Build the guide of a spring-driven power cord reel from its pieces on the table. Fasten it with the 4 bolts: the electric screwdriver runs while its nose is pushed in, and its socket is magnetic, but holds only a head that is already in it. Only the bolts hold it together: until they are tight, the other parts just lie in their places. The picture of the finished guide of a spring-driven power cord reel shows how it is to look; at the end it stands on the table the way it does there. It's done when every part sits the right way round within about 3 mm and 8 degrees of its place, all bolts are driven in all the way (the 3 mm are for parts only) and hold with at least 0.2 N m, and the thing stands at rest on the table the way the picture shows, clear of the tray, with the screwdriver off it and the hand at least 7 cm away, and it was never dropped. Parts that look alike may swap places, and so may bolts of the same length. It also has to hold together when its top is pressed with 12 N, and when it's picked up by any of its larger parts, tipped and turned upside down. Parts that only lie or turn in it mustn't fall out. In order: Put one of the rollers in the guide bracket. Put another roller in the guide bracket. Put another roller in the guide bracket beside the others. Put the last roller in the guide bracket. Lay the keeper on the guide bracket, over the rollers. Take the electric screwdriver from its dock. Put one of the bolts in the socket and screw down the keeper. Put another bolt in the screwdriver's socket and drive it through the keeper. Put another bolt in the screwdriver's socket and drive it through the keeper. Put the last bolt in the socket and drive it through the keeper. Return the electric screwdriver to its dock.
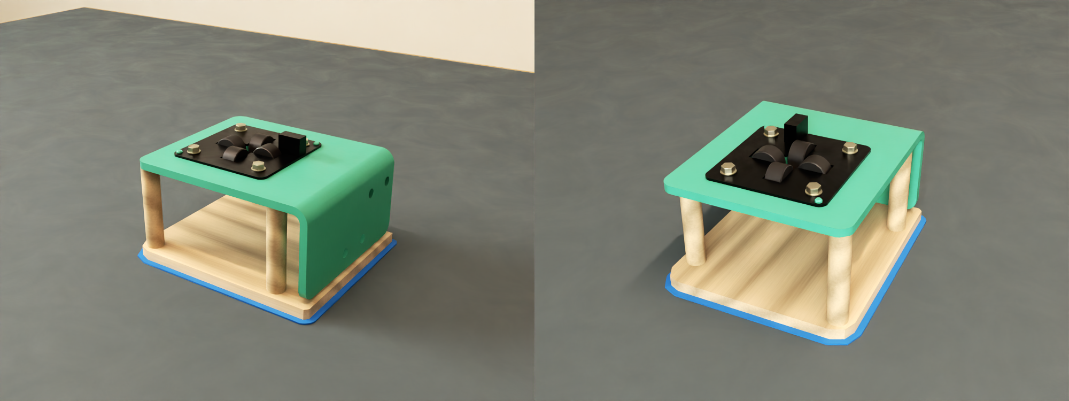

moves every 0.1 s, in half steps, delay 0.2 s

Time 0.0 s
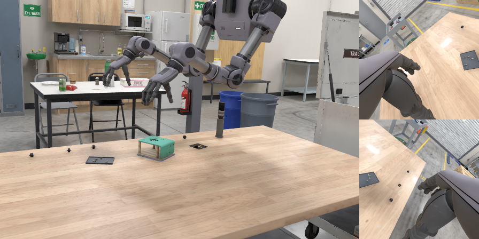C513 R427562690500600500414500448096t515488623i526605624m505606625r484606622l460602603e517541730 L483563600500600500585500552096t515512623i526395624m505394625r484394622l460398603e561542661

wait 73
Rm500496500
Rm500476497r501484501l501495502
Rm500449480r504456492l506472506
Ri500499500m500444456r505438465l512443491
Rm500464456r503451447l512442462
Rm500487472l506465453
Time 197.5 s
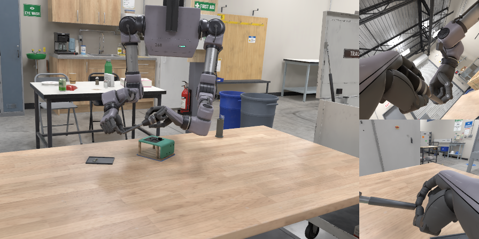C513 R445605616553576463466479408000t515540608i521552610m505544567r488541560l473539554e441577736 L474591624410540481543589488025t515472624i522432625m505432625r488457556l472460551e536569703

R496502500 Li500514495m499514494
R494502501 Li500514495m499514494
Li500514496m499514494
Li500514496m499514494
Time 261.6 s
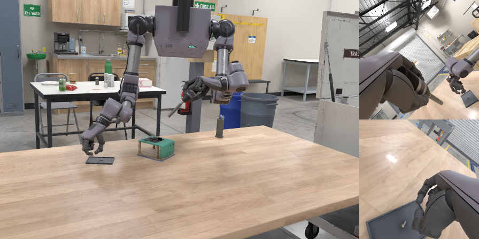C513 R415630618507600493424501435002t515534609i522559610m505543574r489540566l473538559e437576719 L514561627432571481571570504025t515472624i522432625m505432625r488457556l472460551e556571708

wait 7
Lt504470488
hold
R502500499500494500500
R503500501500486500500
R504500503500474500500
R506502503500462500500
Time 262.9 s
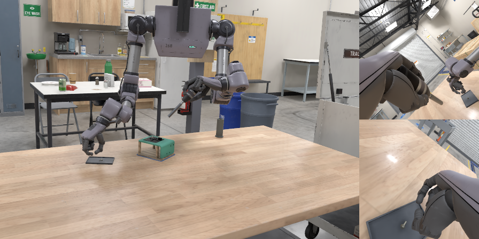C513 R415630618507600494426501433002t515534609i522559610m505543574r489540566l473538559e437576720 L514561627432571481571570504025t515472624i522432625m505432625r488457556l472460551e556571708

R508500502500452500500
R508500502500442500500
R508500502500438500500
R509500504499438498500
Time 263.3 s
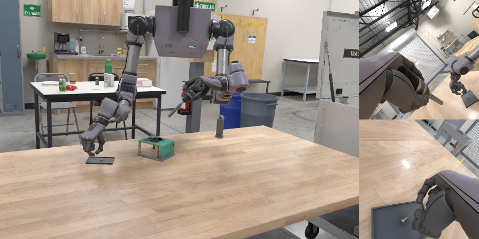C513 R417631619508600496449501414002t515534609i522559610m505543574r489540566l473538559e431576724 L514561627432571481571570504025t515472624i522432625m505432625r488457556l472460551e556571708

R511500503501444497500
R511500503502448499500
R507498501500460500500
R504498500499472498500
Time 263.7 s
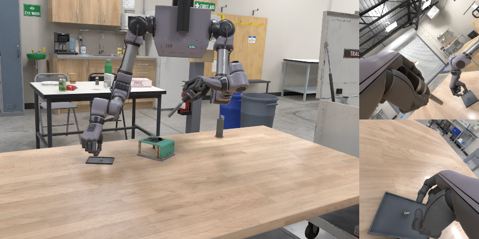C513 R419631620509600501490502401002t515534609i522559610m505543574r489540566l473538559e423574724 L514561627432571481571570504025t515472624i522432625m505432625r488457556l472460551e556571708

R503500501499484498500
hold
hold
hold
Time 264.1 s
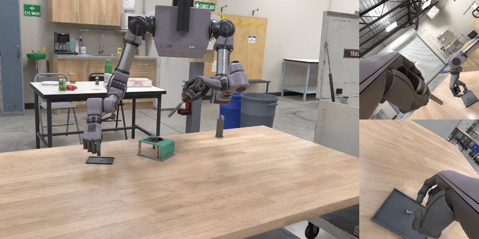C513 R420631620509600502508501400002t515534609i522559610m505543574r489540566l473538559e420573724 L514561627432571481571570504025t515472624i522432625m505432625r488457556l472460551e556571708

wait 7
R500502500
R503508501
R505516504502498499500
R506522503
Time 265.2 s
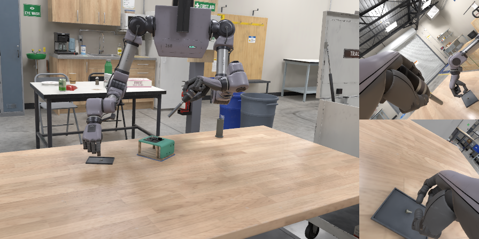C513 R420632621509600502508501400002t515534609i522559610m505543574r489540566l473538559e420573724 L514561627432571481571570504025t515472624i522432625m505432625r488457556l472460551e556571708

R505524502
R505522502
R503518501
R500512500
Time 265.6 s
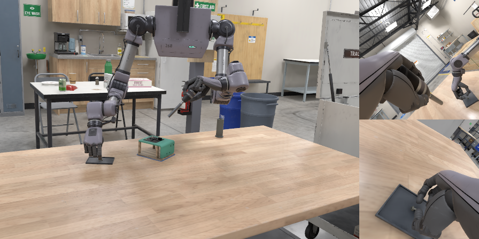C513 R421636621510599503509502400002t515534609i522559610m505543574r489540566l473538559e422574723 L514561627432571481571570504025t515472624i522432625m505432625r488457556l472460551e556571708

R500508500
hold
Rt500503500i500498500
R500502500t500506500i499495500
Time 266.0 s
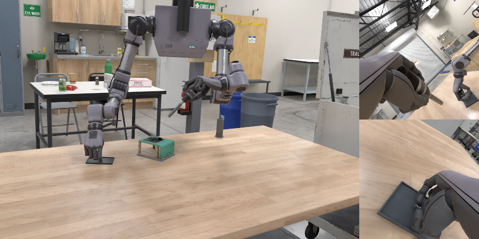C513 R421638621510600503509502400002t515534609i522558609m505543574r489540566l473538559e423574723 L514561627432571481571570504025t515472624i522432625m505432625r488457556l472460551e556571708

hold
R500502500t500504500i499495500
Rt500503500i499495500
R500502500t500499500i500499500
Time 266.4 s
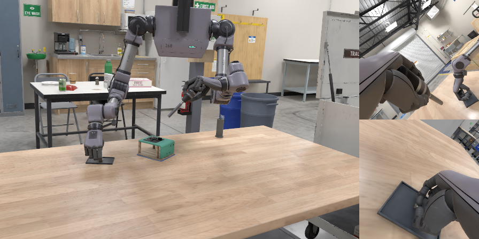C513 R421638621510600503509502400000t515540608i521554610m505543574r489540566l473538559e423574723 L514561627432571481571570504025t515472624i522432625m505432625r488457556l472460551e556571708

Rt501501498i500498498m500500499r500500499
R500504500t501503497i500498497m500500497r500500497l500500498 Lt505470488
R500504500t501503498
Rt501504499i500497499m500500497r500500497l500500497
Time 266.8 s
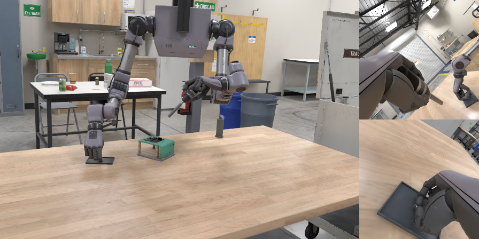C513 R421639621510600503509502400000t515539607i521552609m505543573r489540565l473538559e423574723 L514561627432571481571570504025t515472624i522432625m505432625r488457556l472460551e556571708

Rm500500497r500500497
R501500502m500500497l500500498 Lt503470488
R499494503m500500497r500501498l500501498
R499486503r500501498
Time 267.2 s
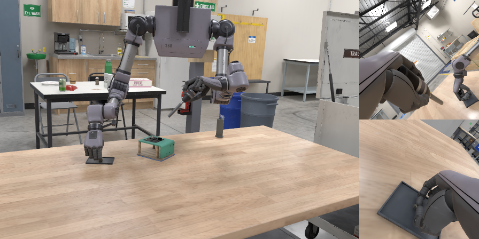C513 R421638621510600503509502400000t515540607i521552609m505543569r489540562l473538556e423574723 L514561626432571481571570504025t516472624i522432625m505432625r488457556l472460551e556571708

R500476500i500496498
R501466497t501504498i500495497m500501499r500501498l500500499
R501462497t501505498m500501498r500501498l500501498
R500468500i500494496m500500497r500501498
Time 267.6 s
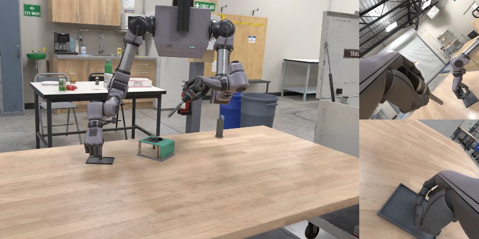C513 R421634622509600503509502400000t515540608i521552609m505544567r488541559l473539554e422574724 L514561627432571481571570504025t516472624i522432625m505432625r488457556l472460551e556571708

R500480500m500500497r500501498l500501498
R500490500500498500500r500501498
Rt501503499i500496498m500501499
Rm500500501r500499501
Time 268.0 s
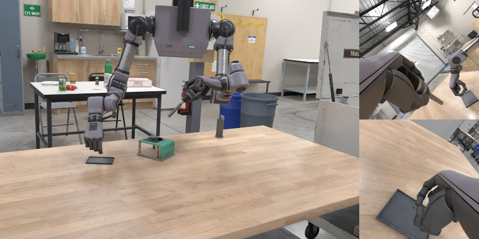C513 R421629622509600503509502400000t515541608i521552609m505544564r488543557l472540552e420573725 L514561627432571481571570504025t516472624i522432625m505432625r488457556l472460551e556571708

Rm500500502r500499502l500499501
hold
Rm500500502r500500502l500499502
hold
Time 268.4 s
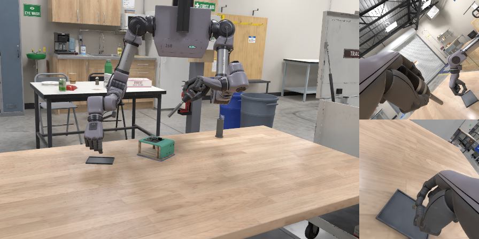C513 R421629622509600503510502400000t515540608i521552610m505544566r488542559l473539553e420573725 L514561627432571481571570504025t516472624i522432625m505432625r488457556l472460551e556571708

hold
hold
Lt503470488
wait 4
Ri500496497
hold
hold
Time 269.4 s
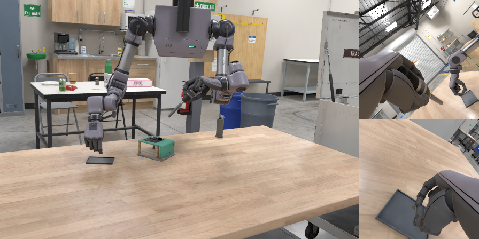C513 R421629622509600503510502400000t515540608i521552610m505544567r488542559l473539554e420573725 L514561627432571481571570504025t515472624i522432625m505432625r488457556l472460551e556571708

hold
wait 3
R512496496504500500500 L496510497499500503500
R525492491512500498500 L490524494497500506500
R547486482523500497500 L480548492493500513500
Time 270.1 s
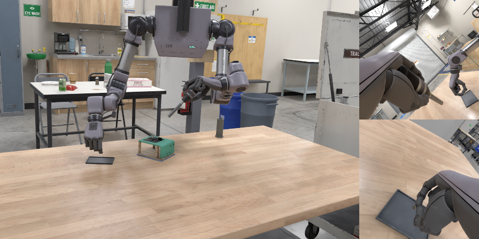C513 R422629622509599504510503401000t515540608i521552609m505544567r488542559l473539554e421574724 L513562626431570481571571503025t515472624i522432625m505432625r488457556l472460551e556571709

R567480476534500496500 L470568491491498518500
R583472472543498495500 L464584487490498523500
R591466467549498494500 L461592487488498524500t503470488
R595468466554498494500 L461592487488498524500
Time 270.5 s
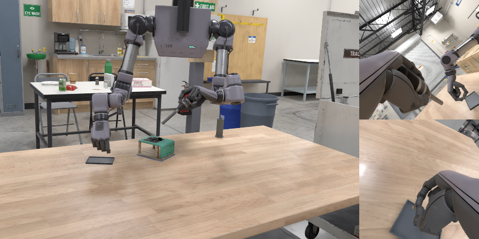C513 R435625618513596526510525404000t515540608i521552609m505544567r488542559l473539554e433574709 L507575624423560477561579500025t515472624i522432625m505432625r488457556l472460551e553572712

R597472465554498494500 L464588487489498522500
R591474467549496494500 L473568492491498516500
R584474471542498494500 L482544496495498512500
R564478480532498497500 L492522498
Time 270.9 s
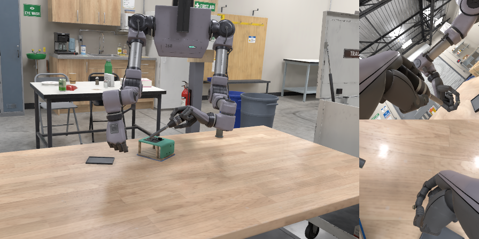C513 R455618613516579559513558420000t515540608i521552609m505544567r488542559l473539554e449563683 L499593622415544471548588494025t515472624i522432625m505432625r488457556l472460551e552571708

R541484487521498498500 L497506499
R523490492511500499500
hold
R500500500500500500500
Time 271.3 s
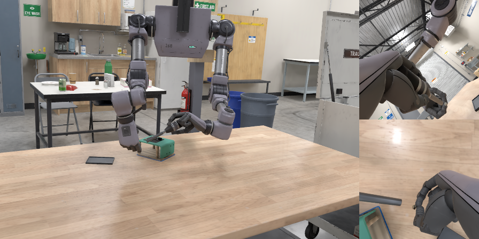C513 R465614610517567573515571431000t515540608i521552609m505544567r488542559l473539554e455552671 L498596621414542471546589494025t515472624i522432625m505432625r488457556l472460551e552570706

R498502501
hold
hold
hold
Rt502503499
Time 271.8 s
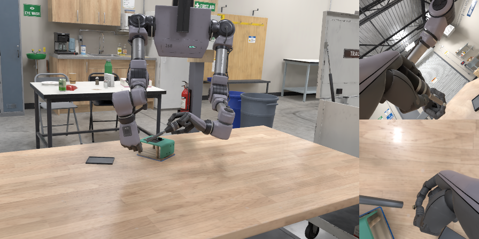C513 R465614610517567573515571431000t515540608i521552609m505544567r488542559l473539554e455552671 L498596622414542471546589494025t515472624i522432625m505432625r488457556l472460551e552570706

hold
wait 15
R502500499
R506498499501500497500
R511498499
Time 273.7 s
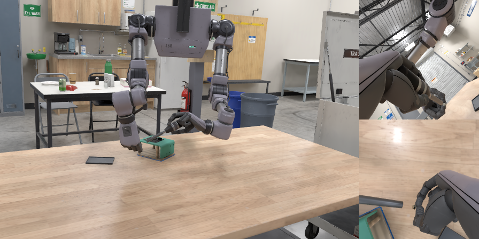C513 R465614610517567573515571431000t515540608i521552609m505544567r488542559l473539554e455552671 L498596622414542471546589494025t515472624i522432625m505432625r488457556l472460551e552570706

R510496502
R512496505
R513494507
R512492505
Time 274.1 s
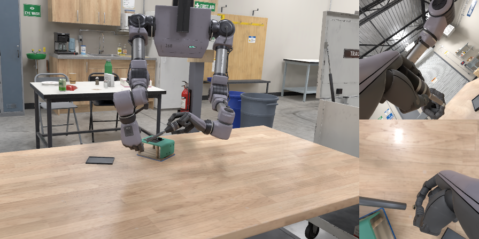C513 R467613610518566573516571431000t515540608i521552609m505544567r488542559l473539554e456553671 L498596622414542471546589494025t515472624i522432625m505432625r488457556l472460551e552570706

R508492502
R504494500
hold
hold
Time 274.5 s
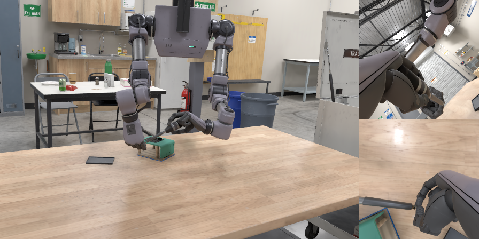C513 R469612611518566573516571431000t515540608i521552609m505544567r488542559l473539554e457553672 L498596622414542471546589494025t515472624i522432625m505432625r488457556l472460551e552570706

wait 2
Rt501502499
hold
R500500500
R501500502
hold
R503500501 Li499515496
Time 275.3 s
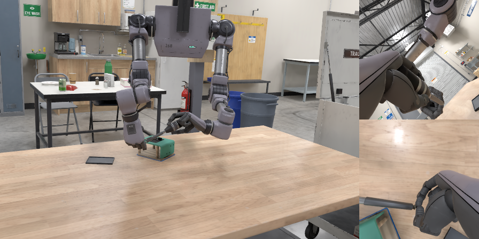C513 R469612611518566573516571431000t515540608i521552609m505544567r488542559l473539554e457554672 L498596622414542471546589494025t515472624i522432625m505432625r488457556l472460551e552570706

R503498501
R503498501
R503498501496502497500
R503498501486506494500 L500500500
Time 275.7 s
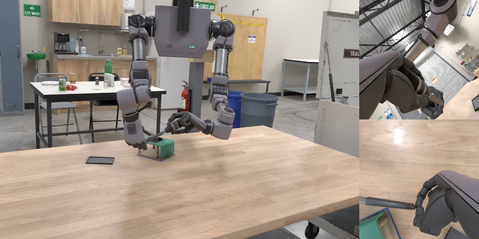C513 R470612611518566573516571431000t515540608i521552609m505544567r488542559l473539554e457554673 L498596622414542471546589494025t515472624i522432625m505432625r488457556l472460551e552570706

R501498502477512492500
R500500504474516489500
R499500503474516489500
R499498503472516490500i500496497 L499498498498500501500
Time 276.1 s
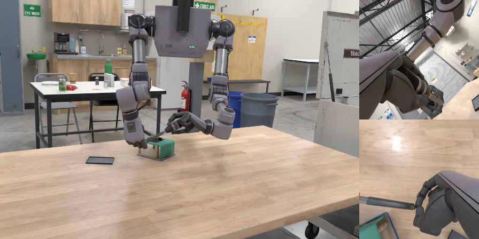C513 R470612611525573563515562423000t515540608i521552609m505544567r488542559l473539554e455561682 L498596622414542471546589494025t515472624i522432625m505432625r488457556l472460551e552570706

R499498503472514490500
R500500504474514489500
R500502504473516487500
R499500503474516489500
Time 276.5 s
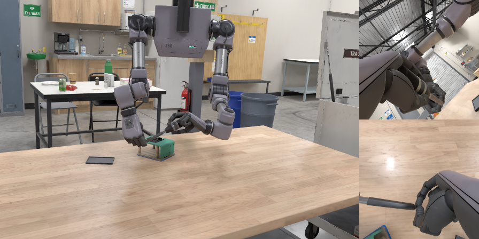C513 R470612611537582544510543410000t515540608i521552609m505544567r488542559l473539554e453569694 L498596622414542471546589493025t515472624i522432625m505432625r488457556l472460551e552570706

R498500501474516489500
R498502501472516490500
R497500504472516490500
R497500504472516490500
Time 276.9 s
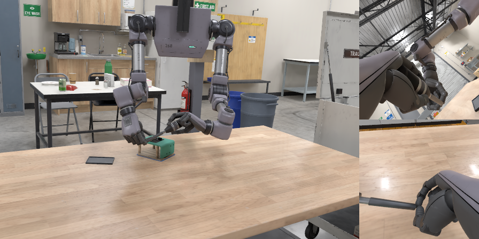C513 R471612611548585522501524403000t515540608i521552609m505544567r488542559l473539554e451574706 L498596621414542471546589493025t515472624i522432625m505432625r488457556l472460551e552570706

R499500503472516490500
R499500503472514490500
R501500502472514490500
R501504502474516489500 L500500500
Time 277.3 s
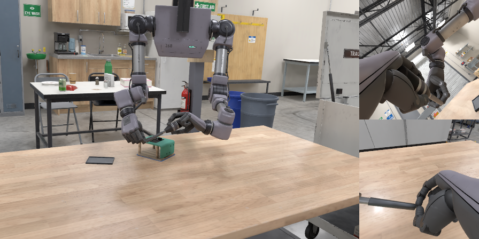C513 R471611610555584499491504400000t515540608i521552609m505544567r488542559l473539554e451576718 L498596622414542471546589493025t515472624i522432625m505432625r488457556l472460551e552570706

R499502503474516489500
R500502504471516488500
R499500503475514491500
hold
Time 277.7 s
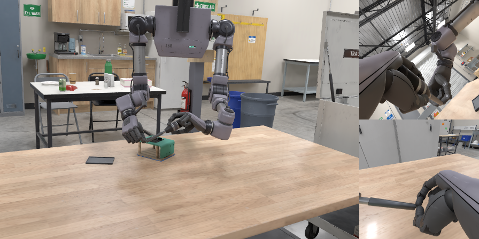C513 R471611610559577476480486403000t515540608i521552609m505544567r488542559l473539554e452577728 L498596622414542471546589493025t515472624i522432625m505432625r488457556l472460551e552570706

R501500497
R500500496
R499502498
R497502499
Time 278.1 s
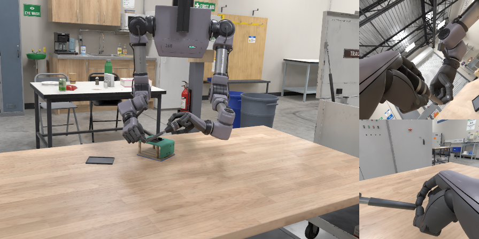C513 R471611610560573467475478406000t515540608i521552609m505544567r488542559l473539554e453577730 L498596622414542470546589493025t515472624i522432625m505432625r488457556l472460551e552570706

R496500500
hold
R497502499 Li499515495
R500500500
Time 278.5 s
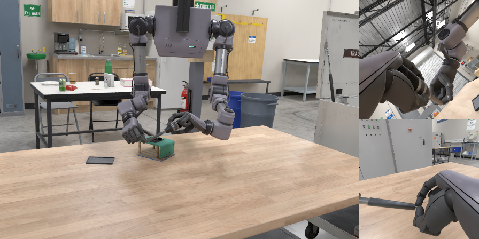C513 R470611610560573467475478406000t515540608i521552609m505544567r488542559l473539554e452577730 L498596622414542470546589493025t515472624i522432625m505432625r488457556l472460551e552570706

hold
R500500500
hold
R502500499
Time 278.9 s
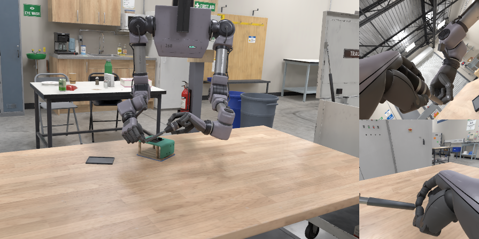C513 R470611610560573467475478406000t515539608i521552609m505544567r488542559l473539554e452577730 L498596622414542471546589493025t515472624i522432625m505432625r488457556l472460551e552570706

Rt501502500i500497498
Rt500501500i500499500
Rt500499500i500501500
hold
Rt500498500i500502500
Rt500498500i500502500
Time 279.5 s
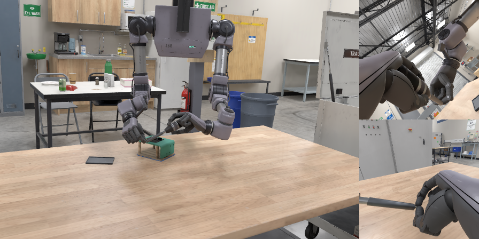C513 R471611610560573467475478406000t515539608i521552609m505544567r488542559l473539554e452577730 L498596622414542470546589493025t515472624i522433625m505432625r488457556l472460551e552570706

Rt500495500i500506500m500500501r500500501
Rt500493500i501508500m500499504r500499503l500499503
Rm500499505r500499504l500499504
Rm500500505r500499504l500499504
Rm500500504r500499504l500500503
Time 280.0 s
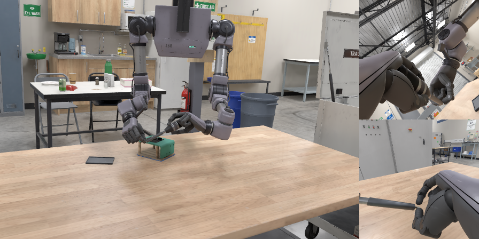C513 R471611610560573467475478406004t515533608i522559609m505544569r488541561l473538555e452577730 L498596622414542471546589493025t515472624i522433625m505432625r488457556l472460551e552570706

hold
Rl500500501
hold
R499500498
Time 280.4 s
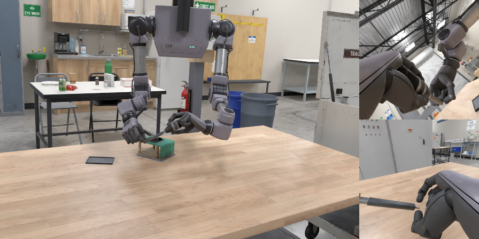C513 R471611610560573467475478406007t515531608i522562609m505543574r489540566l473538559e452577730 L498596622414542471546589493025t515472624i522433625m505432625r488457556l472460551e552570706

R495504498
R488506495
R481510494
R481510494
R489506497
